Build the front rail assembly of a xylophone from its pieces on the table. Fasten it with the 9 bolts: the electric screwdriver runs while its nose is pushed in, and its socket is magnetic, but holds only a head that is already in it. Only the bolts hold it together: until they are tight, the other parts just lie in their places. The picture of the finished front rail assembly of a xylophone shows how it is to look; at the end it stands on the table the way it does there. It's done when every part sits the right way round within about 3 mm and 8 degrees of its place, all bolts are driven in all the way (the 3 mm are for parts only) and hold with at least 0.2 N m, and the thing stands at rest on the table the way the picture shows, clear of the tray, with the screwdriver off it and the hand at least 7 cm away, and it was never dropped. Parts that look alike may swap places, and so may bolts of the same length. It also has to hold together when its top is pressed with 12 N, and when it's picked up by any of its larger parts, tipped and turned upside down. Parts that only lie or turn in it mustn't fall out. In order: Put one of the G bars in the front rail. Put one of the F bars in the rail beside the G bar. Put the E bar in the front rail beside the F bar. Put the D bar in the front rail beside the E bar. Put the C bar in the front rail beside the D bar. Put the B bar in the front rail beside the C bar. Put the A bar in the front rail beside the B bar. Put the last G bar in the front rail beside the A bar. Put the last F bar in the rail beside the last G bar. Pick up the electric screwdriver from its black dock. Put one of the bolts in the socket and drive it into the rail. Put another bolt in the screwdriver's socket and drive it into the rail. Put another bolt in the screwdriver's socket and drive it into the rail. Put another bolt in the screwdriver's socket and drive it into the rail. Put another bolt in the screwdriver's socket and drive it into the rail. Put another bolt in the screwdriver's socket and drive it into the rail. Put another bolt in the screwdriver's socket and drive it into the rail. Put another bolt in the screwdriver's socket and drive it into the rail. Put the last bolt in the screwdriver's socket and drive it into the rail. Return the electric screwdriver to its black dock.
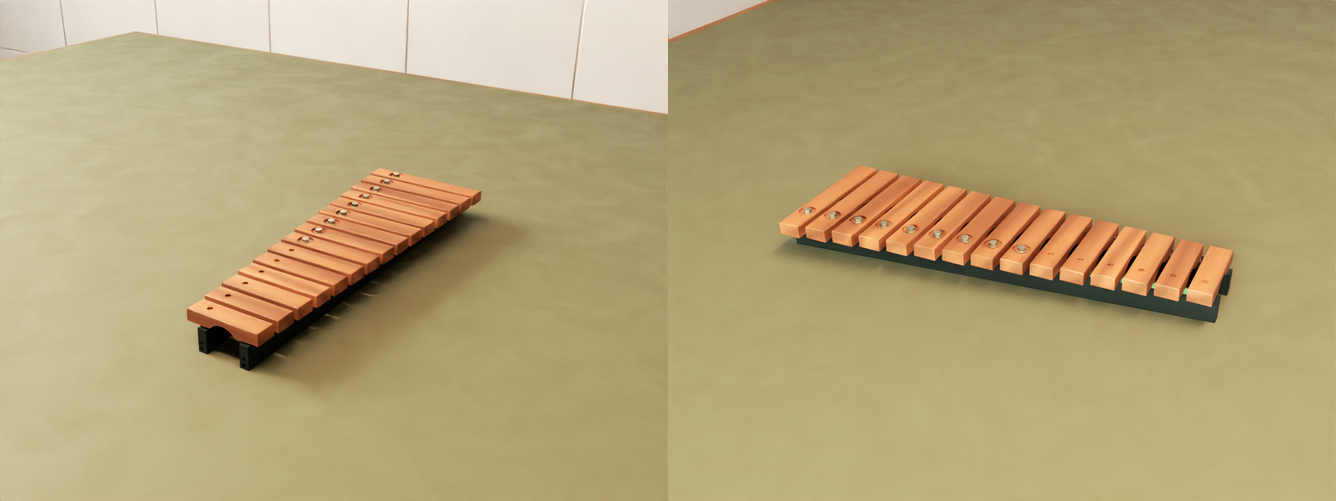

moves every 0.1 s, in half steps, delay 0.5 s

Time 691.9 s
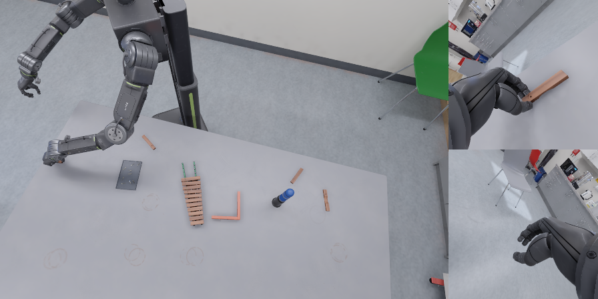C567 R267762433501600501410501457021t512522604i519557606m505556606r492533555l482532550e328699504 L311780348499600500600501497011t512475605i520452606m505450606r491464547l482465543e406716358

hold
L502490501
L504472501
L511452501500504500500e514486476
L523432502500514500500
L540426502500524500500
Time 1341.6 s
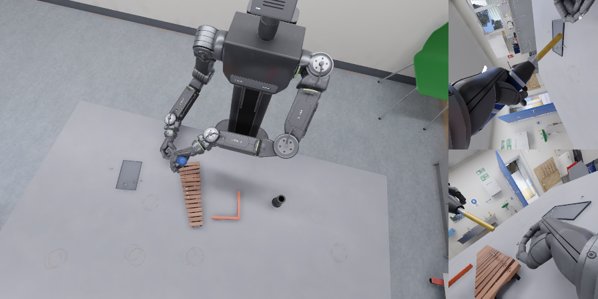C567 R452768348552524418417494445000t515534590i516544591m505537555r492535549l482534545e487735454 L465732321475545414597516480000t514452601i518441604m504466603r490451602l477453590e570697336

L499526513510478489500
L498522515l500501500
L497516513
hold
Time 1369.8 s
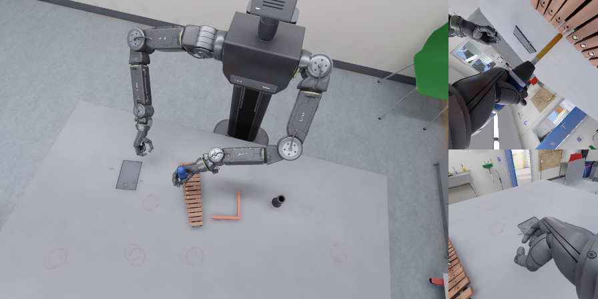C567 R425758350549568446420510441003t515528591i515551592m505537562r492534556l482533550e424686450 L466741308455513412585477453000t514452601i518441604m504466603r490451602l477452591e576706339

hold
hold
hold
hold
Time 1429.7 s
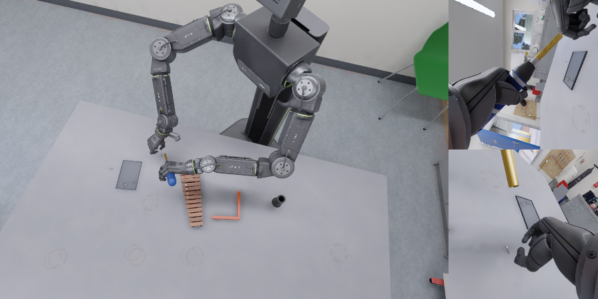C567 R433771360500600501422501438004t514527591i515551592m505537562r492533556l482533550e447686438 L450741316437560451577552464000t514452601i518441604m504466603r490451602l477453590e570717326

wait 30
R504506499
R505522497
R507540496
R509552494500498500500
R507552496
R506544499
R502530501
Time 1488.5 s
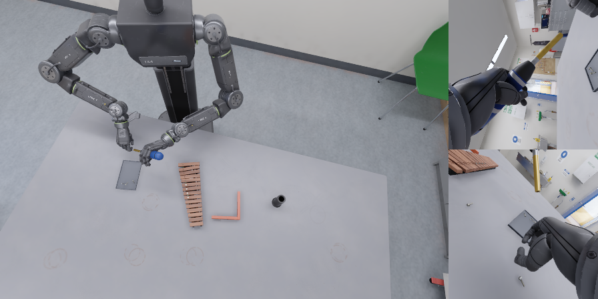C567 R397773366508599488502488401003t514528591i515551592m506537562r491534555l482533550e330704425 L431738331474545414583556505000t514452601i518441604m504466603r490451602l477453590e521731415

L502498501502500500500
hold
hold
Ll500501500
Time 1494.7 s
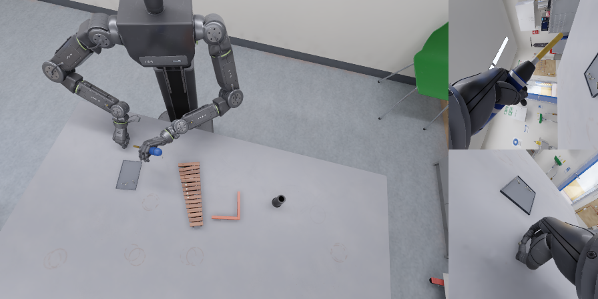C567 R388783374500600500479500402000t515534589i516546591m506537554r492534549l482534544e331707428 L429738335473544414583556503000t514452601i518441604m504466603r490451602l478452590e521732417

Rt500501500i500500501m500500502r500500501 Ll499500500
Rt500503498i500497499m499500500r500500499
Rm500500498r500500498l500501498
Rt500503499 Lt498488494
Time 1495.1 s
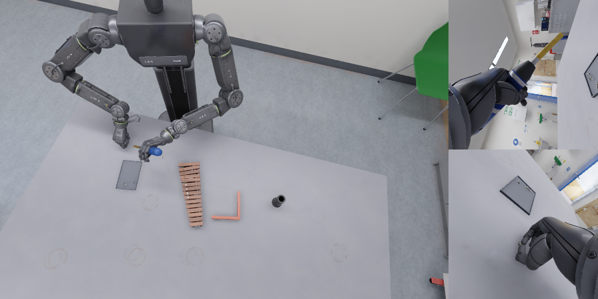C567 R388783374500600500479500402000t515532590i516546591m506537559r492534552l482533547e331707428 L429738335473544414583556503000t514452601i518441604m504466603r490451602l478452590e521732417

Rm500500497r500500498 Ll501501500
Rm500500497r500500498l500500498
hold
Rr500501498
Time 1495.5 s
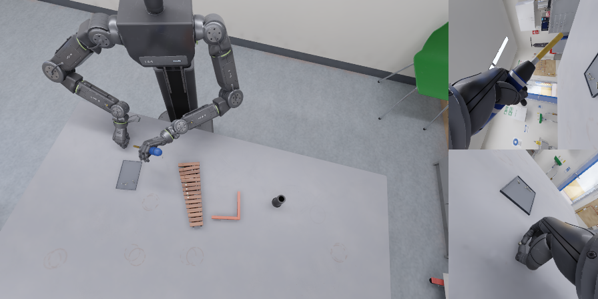C567 R388783374500600500479500402000t515533590i516546591m506537561r492534553l482533548e331707428 L429738335473544414583556503000t514452601i518441604m504466603r490451602l477452590e521732417

Rm500501499
hold
hold
hold
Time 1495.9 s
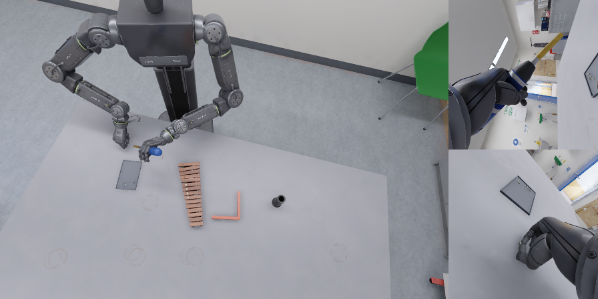C567 R388783374500600500479500402000t515534589i516545591m505537557r492534551l482534546e331707428 L429738335473544414583556503000t514452601i518441604m504466603r490451602l477453590e521732417

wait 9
R500500502499500496500
R500498502497500488500e491484496
R499496502495500481500
R497494503495500474500
R495492503495500472500
R497492503494500470500i500497499
R497488503492500469500 L505498503
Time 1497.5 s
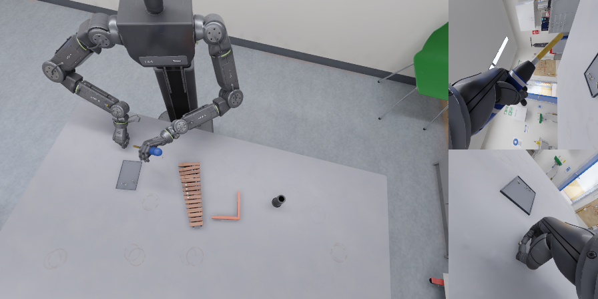C567 R388783374500600500479500402000t515534589i516545591m505538555r492535549l482534545e331707428 L429738335473544414583556503000t514452601i518441604m504466603r490451602l477453590e521732417

R497482503492500467500 L510498499500496500500
R498476499491500463500t500503499 L512498499502494500500
R499472488491500459500 L510498499
R502472467494502460500
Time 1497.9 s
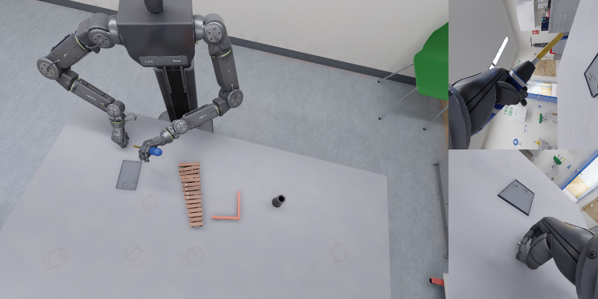C567 R388783374514599498479501402000t515534589i516545591m505538555r492535549l482534545e328702428 L429738335473544414583556503000t514452601i518441604m504466603r490451602l477453590e521732417

R506476434498502468500
R511480404500504475500
R516484384501506479500
R518484378501508481500
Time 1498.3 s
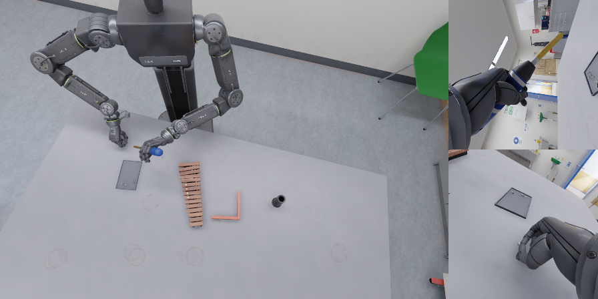C567 R388780374533594493479500402000t515534590i516545591m505538555r492535549l482534545e325696430 L431738335475544414583556504000t514452601i518441604m504466603r490451602l477453590e521732418

R518484376503508479500e527524427
R518480394504510476500
R518474431505512470500
R515472486504512468500
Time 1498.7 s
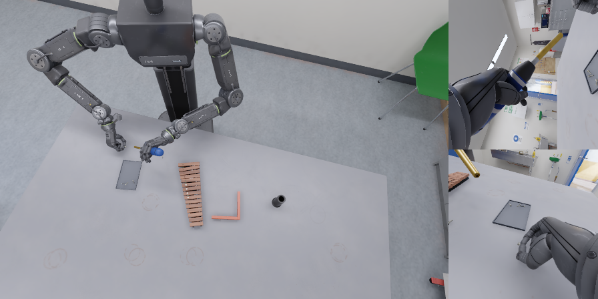C567 R389776364551585491478503402000t515534590i516545591m505538555r492535549l482534545e324695429 L431738335476545414583556505000t514452601i518441604m504466603r490451602l477453590e521732418

R512474548504512468500
R507478593505512472500
R503482617504510476500
R500486612504508483500
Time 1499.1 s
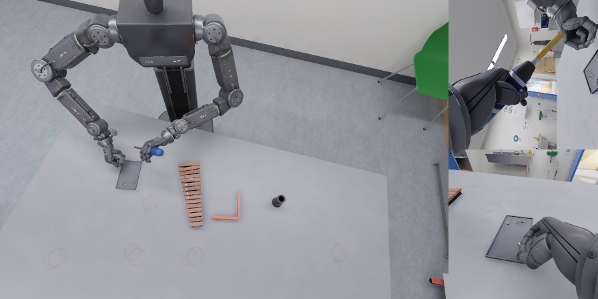C567 R392774345560579490475507403000t515534590i516545591m505538555r492535549l482534545e329699418 L431738334476545414583556505000t514452601i518441604m504466603r490451602l477453590e521732418

R501488591503504487500i501497498
R500492564502502491500
hold
R500498516
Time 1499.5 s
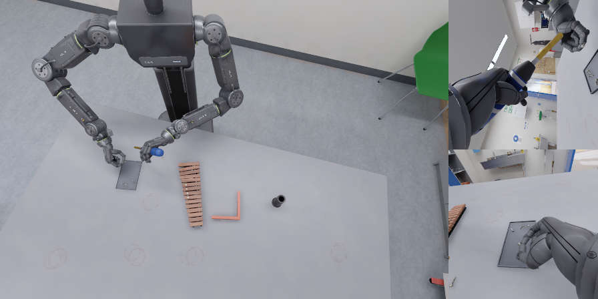C567 R395770344573567488470515406000t515534590i516545591m505538555r492535549l482534545e328700423 L431738334475545414583556505000t514452601i518441604m504466603r490451602l477453590e521732418

hold
Rt501502499
hold
hold
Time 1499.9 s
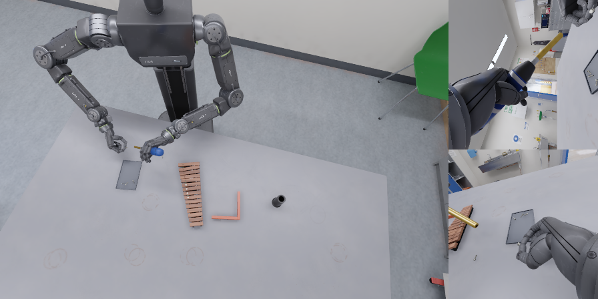C567 R395767362579559486468521408000t515535590i516545591m505538555r492535549l482534545e325698438 L431738335475545414583556505000t514452601i518441604m504466603r490451602l477453590e521732417

hold
hold
hold
hold
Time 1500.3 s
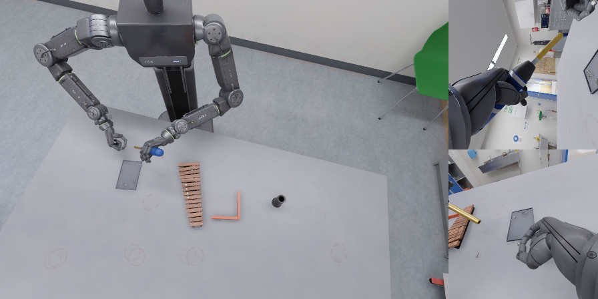C567 R394767364580559486468522408000t515535590i516545591m505538555r492535549l482534545e325698440 L431738334475545414583556505000t514452601i518441604m504466603r490451602l477453590e521732417

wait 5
Ri500497499
Ll499500500
hold
Rt500503499
hold
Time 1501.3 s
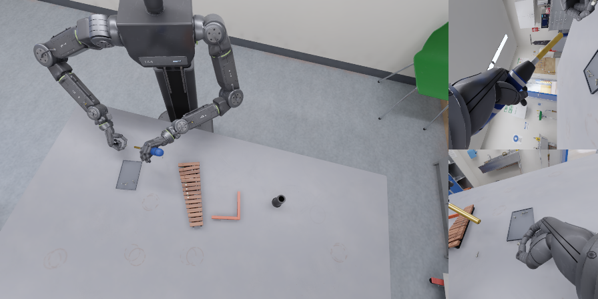C567 R394767364580559486468522408000t515534590i516545591m505538555r492535549l482534545e325698440 L431738334475545414583556505000t514452601i518441604m504466603r490451602l477453590e521732417

Ll501500500
Ri501497498
hold
hold
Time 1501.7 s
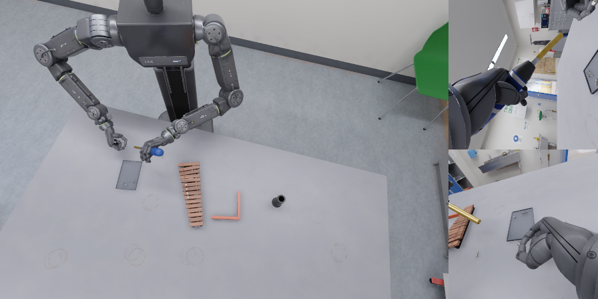C567 R394767364580559486468522408000t515534590i516544591m505538555r492535549l482534545e325698440 L431738334475545414583556505000t514452601i518441604m504466603r490451602l477453590e521732417

hold
hold
hold
hold
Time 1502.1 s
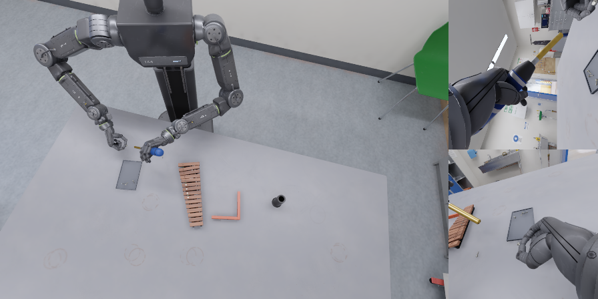C567 R394767364580559486468522408000t515534590i516545591m505538555r492535549l482534545e325698440 L431738334475545414583556505000t514452601i518441604m504466603r490451602l477452590e521732417

hold
hold
hold
hold
hold
Rt501503498
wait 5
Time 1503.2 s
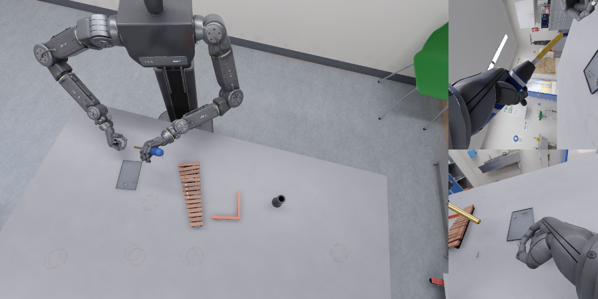C567 R394767364580559486468522408000t515534590i516545591m505538555r492535549l482534545e325698440 L431738334475545414583556505000t514452601i518441604m504466603r490451602l477452590e521732417

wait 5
L493502506497502503500
L481512513491506506500
L466524519487510507500
L455532524482512511500
L453536525482512511500l501501500
L455536526486510510500
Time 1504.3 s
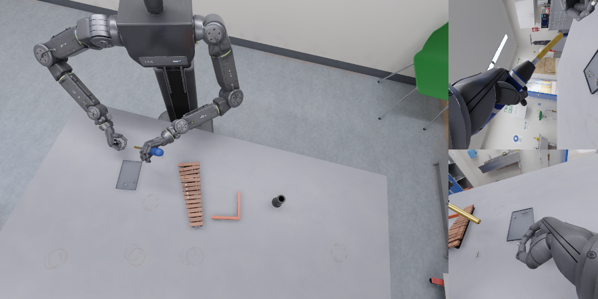C567 R394767364580559486468522408000t515534590i517544591m505538555r492535549l482534545e325698440 L431738334475545414583556505000t514452601i518441604m504466603r490451602l477452590e521732417

L463530524491508504500
L472522520495504503500
L481514515
L490508509500500500500
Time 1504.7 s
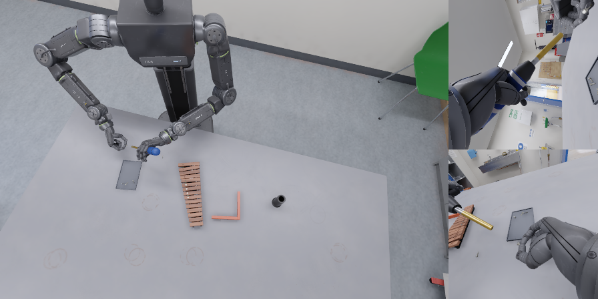C567 R394767364580559486468522408000t515534590i517544591m505538555r492535549l482534545e325698440 L425742337468536412580560496000t514452601i518441604m504466603r490451602l477452590e514736424

hold
hold
Ll499500500
hold
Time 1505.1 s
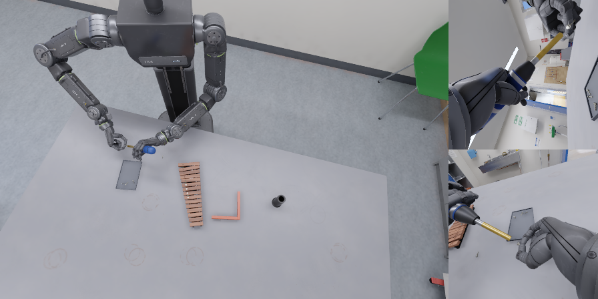C567 R394767364580559486468522408000t515534590i517544591m505538555r492535549l482534545e325698439 L418747340464529412578562489000t514452601i518441604m504466603r490451602l478453590e502740431

hold
hold
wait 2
R502496501
Ll501500500
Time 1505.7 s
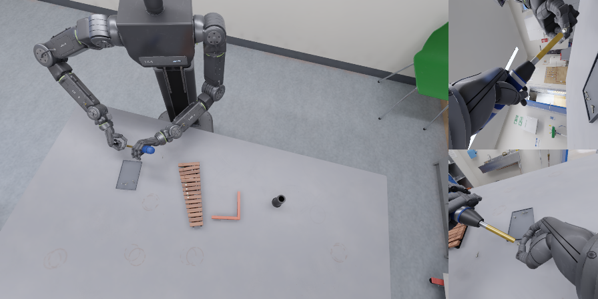C567 R394767364580559486468522408000t515534590i517544591m505538555r492535549l482534545e325698439 L417748341464529411577562488000t514452601i518441604m504466603r490451602l477452590e500740432

hold
hold
Ll500501500
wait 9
Lm500503498l501500500
hold
hold
Lm500503499l500501500
hold
hold
Lm500504498
hold
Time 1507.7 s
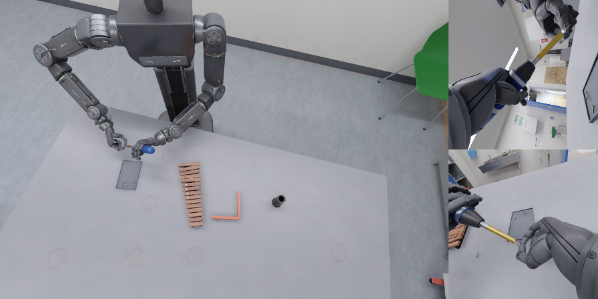C567 R395766364580559486468522408000t515534590i517544591m505538555r492535549l482534545e325698439 L417748341464529411577562488000t514452601i518441604m504466603r490451602l477452590e500740432

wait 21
L500500502504500499500
L500504502506500500500
L500506502508500500500
L500506502508500500500
L499506502
L499506502
hold
L500500502
hold
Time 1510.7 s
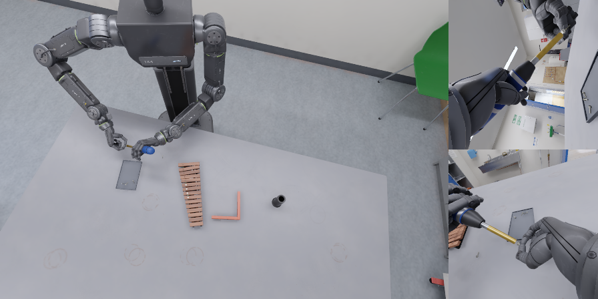C567 R395766364580559486468522408000t515534590i517544591m505538555r492535549l482534545e325698439 L417749341464531412577562490000t514452601i518441604m504466603r490451602l477453590e500740431

Rt501504498
hold
hold
hold
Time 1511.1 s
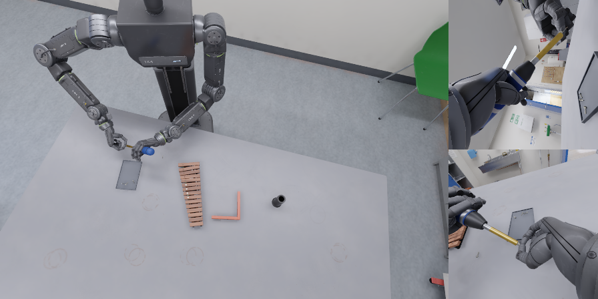C567 R395766364580559486468522408000t515534590i517544591m505538555r492535549l482534545e325698439 L416751341464533413578563491000t514452601i518441604m504466603r490451602l477453590e500740431

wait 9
Lm500505497
hold
hold
Lm500504498
hold
hold
Li501503499
hold
hold
Li500502500
hold
hold
hold
L500498502
L500500502
Lt499488494
hold
L501500504503496497500
L503502505511490493500
L503502505516488492500
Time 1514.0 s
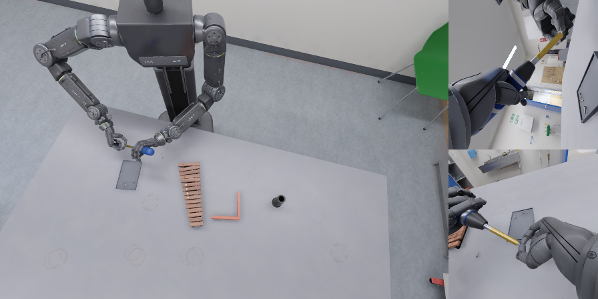C567 R395766364580559486468522408000t515534590i516545591m505538555r492535549l482534545e325698439 L416751341464533413578563491000t514452601i519441604m504466603r490451602l477453590e500740431

L503502505
L501500506504498499500
Ri500497499 L499496504491506504500
L497494503482514509500e474500511
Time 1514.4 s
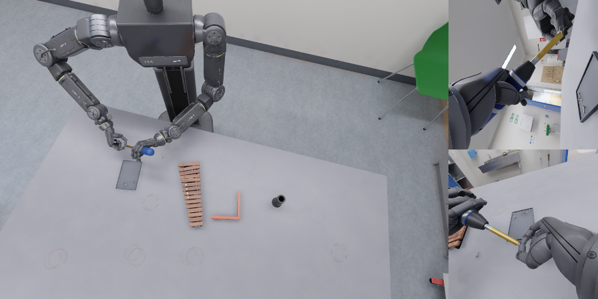C567 R394766364580559486468522408000t515534590i517545591m505538555r492535549l482534545e325698439 L416751341465534413578562493000t514452601i519441604m504466603r490451602l477453590e500740431

L494492501476518512500
L494492501478518512500
L496496501
L499500502498502500500
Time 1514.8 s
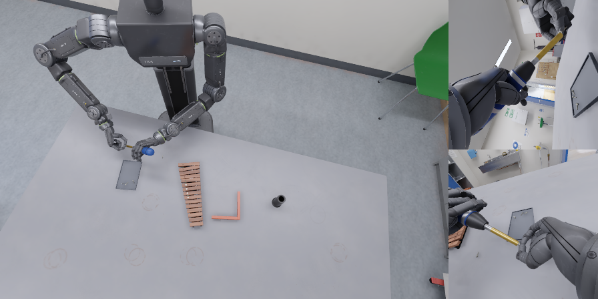C567 R394766364580559486468522408000t515534590i516545591m505538555r492535549l482534545e325698439 L417752341469540414580560499000t514452601i519441604m504466603r490451602l477453590e501740431

L503502503509492494500l501500500
L505502505515486492500
L507500504513488493500
L507496502
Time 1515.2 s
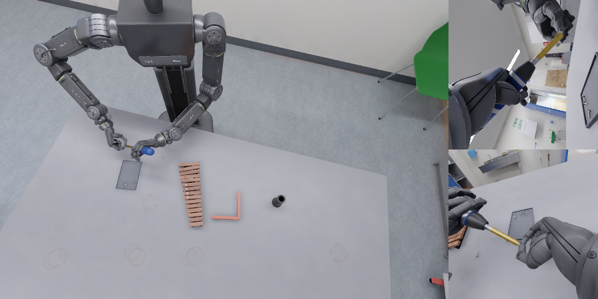C567 R394766364580559486468522408000t515534590i516545592m505538555r492535549l482534545e325698439 L415751341459528413575564485000t514452601i519441604m504466603r490451602l477453590e497739432

R502498501 L508492500
L510490498
Ll500501500
hold
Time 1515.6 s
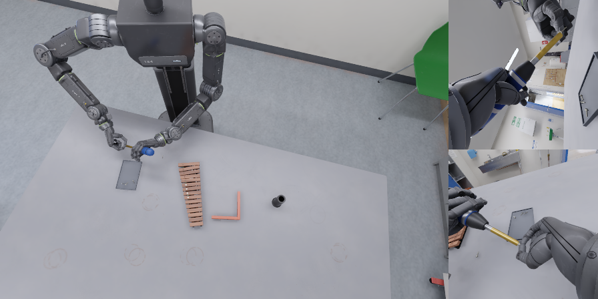C567 R394766364580559486468522408000t515534590i516545592m505538555r492535549l482534545e325698440 L416751341462531413577563489000t514452601i519441604m504466603r490451602l478452591e497740432

hold
hold
hold
hold
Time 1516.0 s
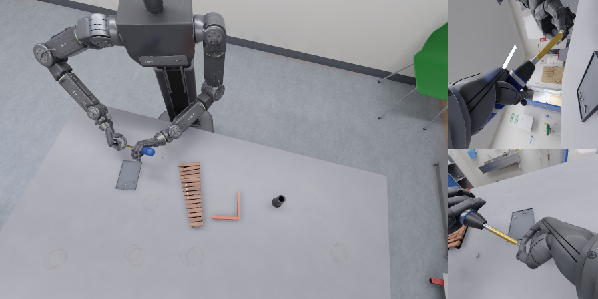C567 R395766364580559486468522408000t515534590i516545592m505538555r492535549l482534545e325698439 L417751340464533413578562492000t514452601i519441604m504466603r490451602l478452591e499739432

hold
hold
hold
hold
hold
hold
hold
hold
hold
hold
Li500503500
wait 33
Ll499500500
hold
hold
Lm500503498l501500500
hold
hold
Lm500503499
Ri500496498
Rt501503498
L500498506m500504498
Ri501497498 L498496507
Rt501504498 L496496507
hold
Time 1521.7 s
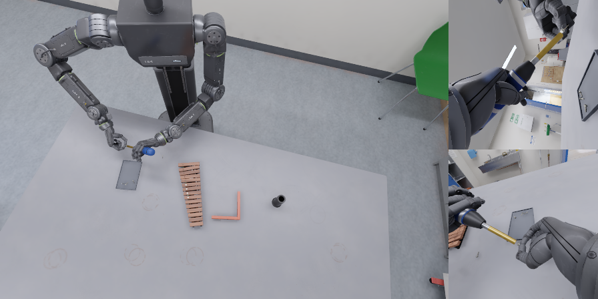C567 R395766364580559486468522408000t515534590i516545592m505538555r492535549l482534545e325698439 L417750340464533413578562492000t514452601i519441604m504466602r490451602l477452591e500739432

L501498504
hold
hold
hold
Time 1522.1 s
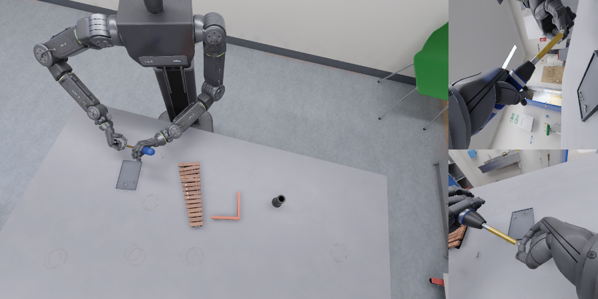C567 R395766364580559486468522408000t516534590i516544591m505538555r492535549l482534545e325698439 L417750341464533413578562492000t514452601i519441604m504466603r490451602l477452591e499740432

hold
hold
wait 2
Rt500504498
hold
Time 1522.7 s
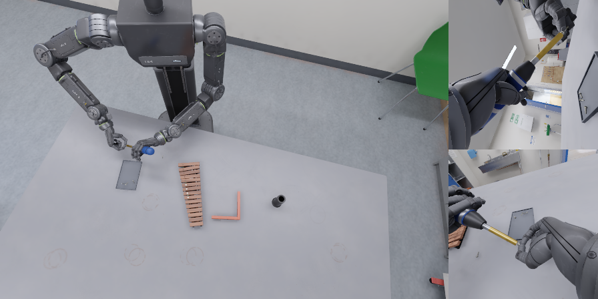C567 R395766364580559486468522408000t516534590i516544591m505538555r492535549l482534545e325698439 L416750341464533413578562492000t514452601i519441604m504466603r490451602l477452591e499740432

hold
hold
hold
hold
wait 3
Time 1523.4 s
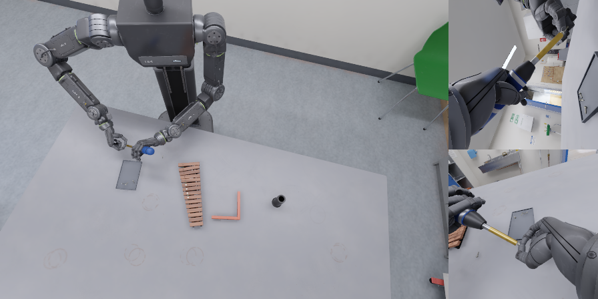C567 R395766364580559486468522408000t516534590i516544591m505538555r492535549l482534545e325698439 L416750341464533413578562492000t515452601i519441604m504466603r490451602l477452591e499740432

hold
hold
hold
Lt500488494
hold
hold
Lt499488494
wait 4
L500498502
L499500502
hold
L501502504504498499500
L503502503513492493500
L503504503516488492500m500505497
L503500503
L499498504504498499500
L497494505491508504500m500504498l501501499
L495492503482514509500i499503499
